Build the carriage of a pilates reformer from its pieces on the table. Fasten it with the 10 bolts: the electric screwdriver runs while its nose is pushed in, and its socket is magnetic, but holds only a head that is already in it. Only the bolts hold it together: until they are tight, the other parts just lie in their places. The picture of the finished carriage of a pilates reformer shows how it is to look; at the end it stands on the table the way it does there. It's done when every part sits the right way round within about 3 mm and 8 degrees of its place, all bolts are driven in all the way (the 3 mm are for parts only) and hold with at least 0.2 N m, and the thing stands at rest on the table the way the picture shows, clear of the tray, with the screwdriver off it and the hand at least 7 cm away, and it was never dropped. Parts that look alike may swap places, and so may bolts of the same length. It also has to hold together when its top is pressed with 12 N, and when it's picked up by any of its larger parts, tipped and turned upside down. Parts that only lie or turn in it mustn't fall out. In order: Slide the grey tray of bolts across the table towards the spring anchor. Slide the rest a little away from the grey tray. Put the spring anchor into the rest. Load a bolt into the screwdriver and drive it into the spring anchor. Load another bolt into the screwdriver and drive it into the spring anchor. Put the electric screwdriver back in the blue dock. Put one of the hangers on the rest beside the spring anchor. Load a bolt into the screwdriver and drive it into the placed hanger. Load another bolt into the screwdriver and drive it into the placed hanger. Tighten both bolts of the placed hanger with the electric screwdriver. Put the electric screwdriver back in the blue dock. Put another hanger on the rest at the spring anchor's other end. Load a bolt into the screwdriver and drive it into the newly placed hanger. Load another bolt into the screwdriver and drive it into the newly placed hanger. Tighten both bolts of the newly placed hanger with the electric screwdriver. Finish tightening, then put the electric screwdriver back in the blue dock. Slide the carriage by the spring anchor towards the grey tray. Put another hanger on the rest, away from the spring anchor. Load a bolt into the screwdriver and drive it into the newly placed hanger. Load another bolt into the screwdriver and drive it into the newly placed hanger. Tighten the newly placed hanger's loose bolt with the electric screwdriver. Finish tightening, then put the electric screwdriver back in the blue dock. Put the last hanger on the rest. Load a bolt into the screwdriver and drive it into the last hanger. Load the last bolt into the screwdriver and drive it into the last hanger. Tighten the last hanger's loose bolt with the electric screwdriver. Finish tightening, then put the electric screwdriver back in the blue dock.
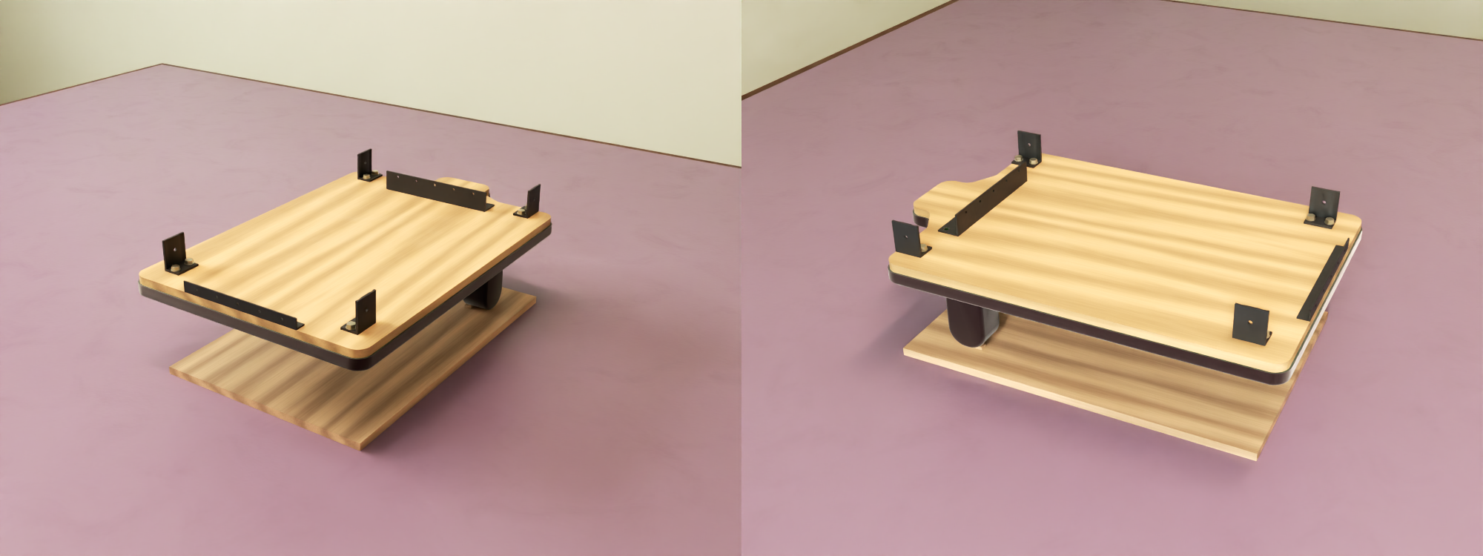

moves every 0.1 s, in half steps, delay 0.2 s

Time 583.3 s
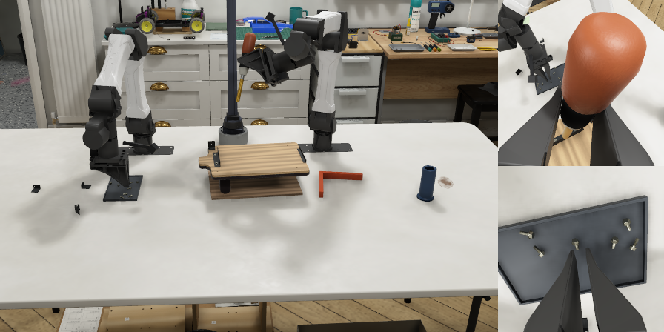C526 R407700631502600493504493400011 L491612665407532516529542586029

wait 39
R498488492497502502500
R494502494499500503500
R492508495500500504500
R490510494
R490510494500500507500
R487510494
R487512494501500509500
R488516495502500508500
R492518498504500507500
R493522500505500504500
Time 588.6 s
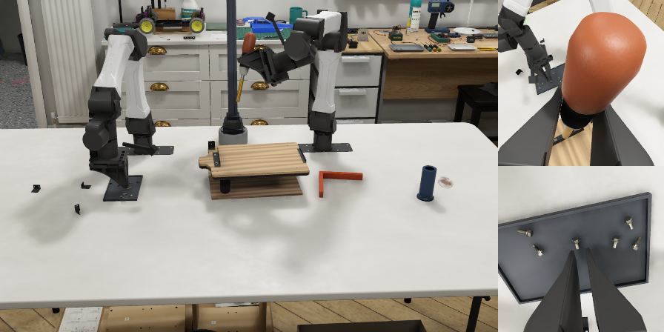C526 R406702631500600494504494400011 L491612665407532516529542586029

R494522501
R496522500507500503500
R496520500
hold
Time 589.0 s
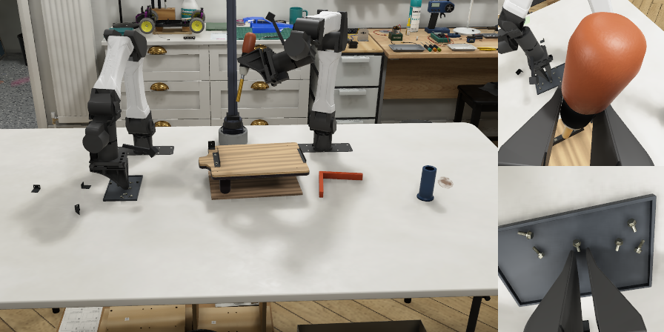C526 R406703631501600496504496400011 L491612665407532516529542586029

R497506499501500502500
R501494497498500501497
R502488496496500500500
hold
R502488499
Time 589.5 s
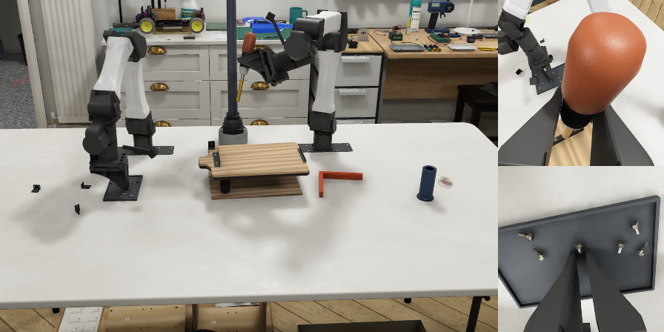C526 R406704632501600497504497400011 L491612665407532516529542586029

hold
R503488501497500499500
R507488503499500498500
R509488504500500496500
R513486506499500494500
R515486505498500492500
R516484504498500492500
R515484502498500492500
R515486502498500492500
R515494505502500492500
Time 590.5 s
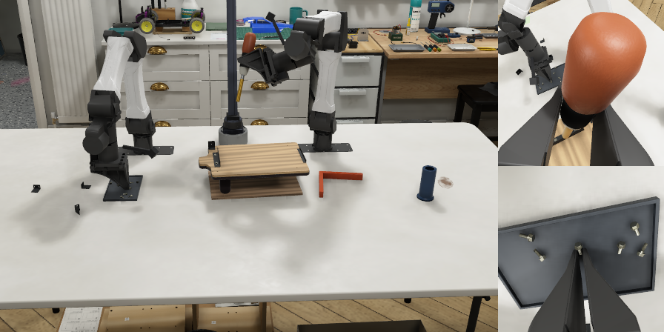C526 R407703632502600497504497400006 L491612665407532516529542586029

R515506510507500491500
R514512512510500489500
R515516514511500491500
R515518514511500491500
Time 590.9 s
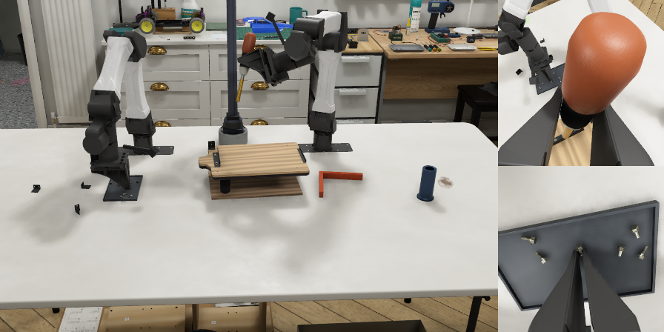C526 R408703632504600497504497400006 L491612665407532516529542586029

R514514512509500492497
hold
hold
hold
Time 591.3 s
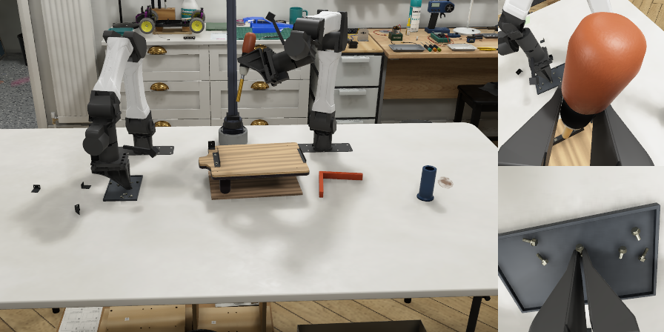C526 R408704632505600498504497400002 L491612665407532516529542586029

hold
R514514515512500493506
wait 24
R513514513
R514496503501500495500
R514470489491500496500
R524452479484500493500
R538438473479496489500
R567426467476490479500
R594420463476486468500
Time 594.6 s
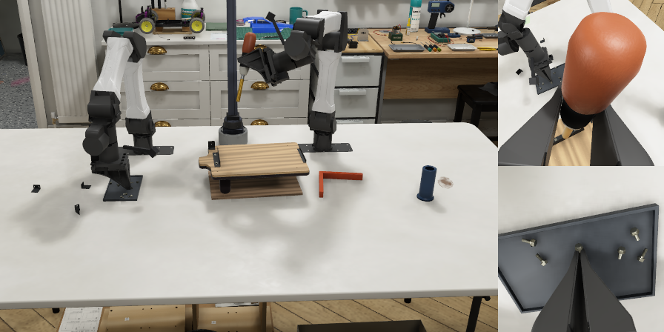C526 R409703632505600497504497400002 L491612665407532515529542586029

R624428470483480456500
R647440481493476446500
R661438493500474437500
R666430502505472434500
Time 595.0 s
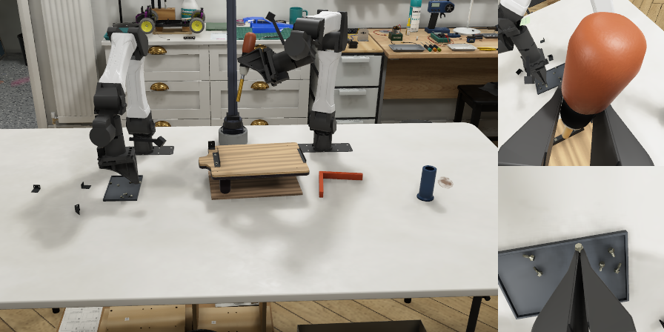C526 R418696628514598489510487401002 L491612665407532515529542586029

R665424511510472434500
R662416518511472433500
R658406527516472433500
R654398536517470431500
